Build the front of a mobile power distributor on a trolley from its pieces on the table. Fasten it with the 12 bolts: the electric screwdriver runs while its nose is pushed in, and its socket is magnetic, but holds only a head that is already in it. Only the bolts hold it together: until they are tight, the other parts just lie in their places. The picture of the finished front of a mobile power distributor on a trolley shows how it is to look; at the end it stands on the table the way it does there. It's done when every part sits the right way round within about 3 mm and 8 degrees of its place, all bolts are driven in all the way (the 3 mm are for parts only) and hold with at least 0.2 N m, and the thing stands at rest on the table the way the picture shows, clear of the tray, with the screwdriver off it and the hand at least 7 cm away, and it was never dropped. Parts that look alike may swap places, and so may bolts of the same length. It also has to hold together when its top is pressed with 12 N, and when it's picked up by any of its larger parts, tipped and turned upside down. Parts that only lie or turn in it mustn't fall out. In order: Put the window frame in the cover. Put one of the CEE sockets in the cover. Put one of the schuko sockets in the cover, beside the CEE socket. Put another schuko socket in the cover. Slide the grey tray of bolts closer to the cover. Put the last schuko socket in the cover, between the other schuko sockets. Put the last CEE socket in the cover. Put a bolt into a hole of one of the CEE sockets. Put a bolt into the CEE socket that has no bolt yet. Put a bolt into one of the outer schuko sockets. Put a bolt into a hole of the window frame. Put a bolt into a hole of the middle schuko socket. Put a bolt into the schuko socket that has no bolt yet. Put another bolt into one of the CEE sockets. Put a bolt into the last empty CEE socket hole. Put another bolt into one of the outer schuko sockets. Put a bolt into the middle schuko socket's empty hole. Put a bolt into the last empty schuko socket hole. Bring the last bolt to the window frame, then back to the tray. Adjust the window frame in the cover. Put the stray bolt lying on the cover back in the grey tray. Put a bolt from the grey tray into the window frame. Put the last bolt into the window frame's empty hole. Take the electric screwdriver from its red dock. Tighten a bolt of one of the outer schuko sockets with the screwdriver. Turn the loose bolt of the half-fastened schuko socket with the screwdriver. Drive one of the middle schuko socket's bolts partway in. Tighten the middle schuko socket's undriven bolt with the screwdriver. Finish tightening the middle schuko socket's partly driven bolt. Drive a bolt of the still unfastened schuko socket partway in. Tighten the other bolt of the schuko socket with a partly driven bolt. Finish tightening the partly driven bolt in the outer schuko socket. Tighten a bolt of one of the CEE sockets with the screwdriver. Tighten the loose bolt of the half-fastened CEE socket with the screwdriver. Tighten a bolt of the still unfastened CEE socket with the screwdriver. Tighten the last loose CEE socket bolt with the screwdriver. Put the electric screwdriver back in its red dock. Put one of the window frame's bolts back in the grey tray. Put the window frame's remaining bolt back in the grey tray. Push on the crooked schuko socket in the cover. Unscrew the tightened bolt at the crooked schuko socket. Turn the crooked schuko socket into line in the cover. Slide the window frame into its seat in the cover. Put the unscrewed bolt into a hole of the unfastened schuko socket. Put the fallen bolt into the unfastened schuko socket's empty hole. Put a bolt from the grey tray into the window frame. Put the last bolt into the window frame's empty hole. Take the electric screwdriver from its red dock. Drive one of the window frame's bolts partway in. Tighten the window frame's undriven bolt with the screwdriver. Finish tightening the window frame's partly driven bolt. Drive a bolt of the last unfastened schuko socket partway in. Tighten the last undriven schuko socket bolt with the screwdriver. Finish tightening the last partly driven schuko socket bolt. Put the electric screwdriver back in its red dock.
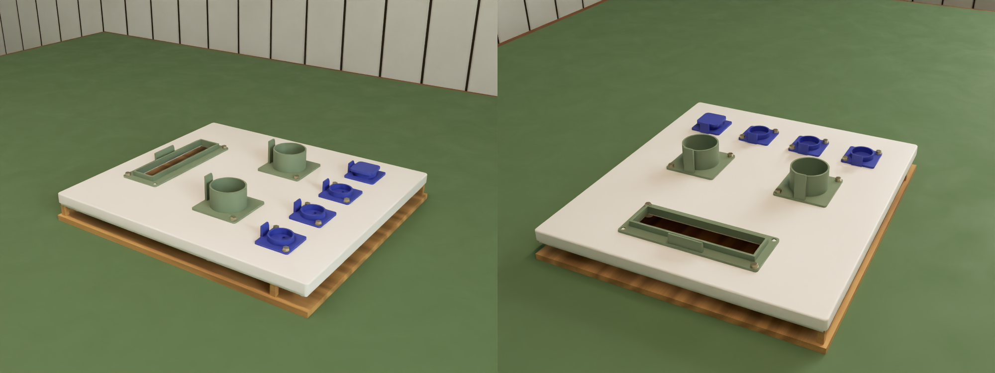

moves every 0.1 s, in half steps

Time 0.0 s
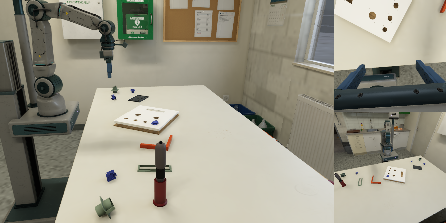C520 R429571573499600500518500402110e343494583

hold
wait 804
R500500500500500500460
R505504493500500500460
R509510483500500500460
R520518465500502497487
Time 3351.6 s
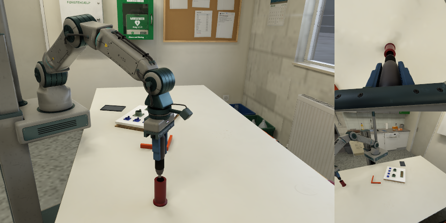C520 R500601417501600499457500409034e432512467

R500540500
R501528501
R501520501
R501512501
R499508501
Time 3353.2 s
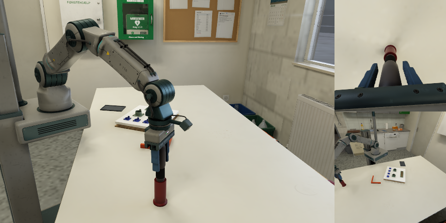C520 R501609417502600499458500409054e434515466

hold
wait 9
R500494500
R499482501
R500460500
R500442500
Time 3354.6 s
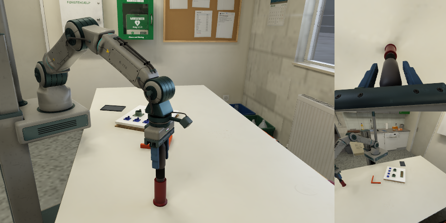C520 R500606418501600500458500409054e433514467

R501434501
R500432503
R501432501
R500434500
R499448499
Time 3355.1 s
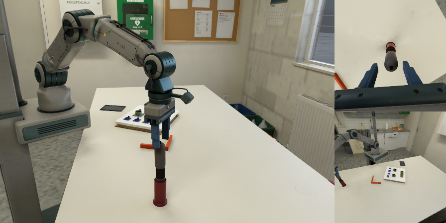C520 R501588418501600500458500409054e431507470

R499464499
R499480499
hold
R500500500
hold
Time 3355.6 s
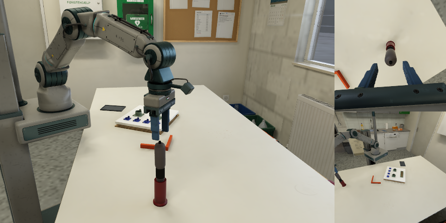C520 R500583418501600500458500409054e430506470

hold
hold
hold
hold
hold
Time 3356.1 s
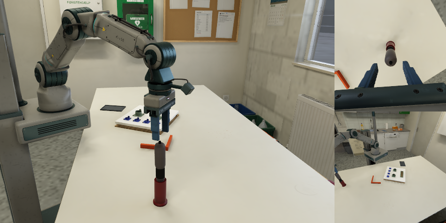C520 R501583418501600500458500409054e430506470

hold
hold
hold
hold
hold
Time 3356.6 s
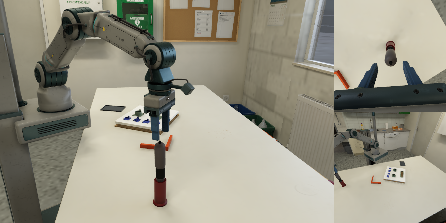C520 R501583418501600500458500409054e430506470

done
